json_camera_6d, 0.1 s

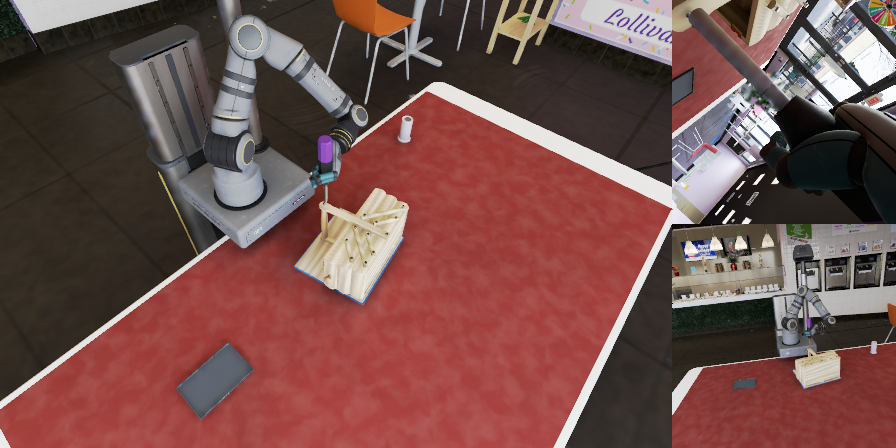R -72 -108 944, -88 42 -21, 47 75 -47, 0, tips 31 55 86, 16 29 61, 4 28 60. Base. Camera 946, 1 -61 -79
{"arm": {"position": [-0.072, -0.108, 0.944], "rotation": [0.037, 0.517, 0.855, 0.469, 0.747, -0.472], "gripper": 0.000, "thumb": [0.031, 0.055, 0.086], "index": [0.016, 0.029, 0.061], "middle": [0.004, 0.028, 0.060]}, "base": [0.000, 0.000, 0.000]}

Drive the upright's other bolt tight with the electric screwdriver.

{"arm": {"position": [-0.070, -0.109, 0.943], "rotation": [0.042, 0.515, 0.856, 0.469, 0.747, -0.472], "gripper": 0.000, "thumb": [0.028, 0.062, 0.081], "index": [0.018, 0.037, 0.042], "middle": [0.004, 0.038, 0.046]}, "base": [0.000, 0.000, 0.000]}
